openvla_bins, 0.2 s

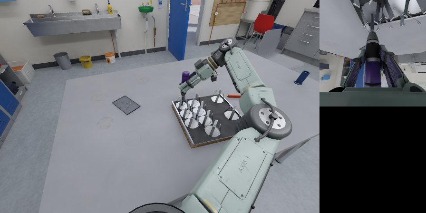R 117 -105 690, -71 54 46, 0 66 -75, 32. Base. Camera 547, 0 -74 -67

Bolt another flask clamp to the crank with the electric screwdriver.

128 127 129 128 128 128 43 128 128 128
